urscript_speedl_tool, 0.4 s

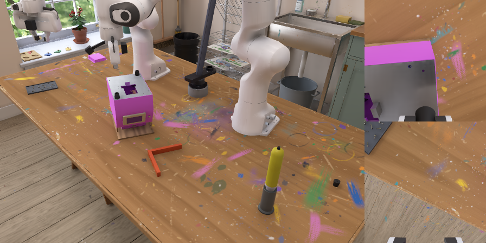R -584 407 1281, 0 100 -1, 96 0 -29, 36. L -270 487 1198, 1 100 0, -23 0 97, 17. Camera 735, 0 54 84, 100 0 0

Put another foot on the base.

speedl(in_tool([0.000, 0.000, 0.000, 0.00, 0.00, 0.00]), a=5) # right
rq_move(141) # right
speedl(in_tool([0.059, -0.005, 0.056, 0.01, -0.01, 0.00]), a=5) # left
rq_move(255) # left
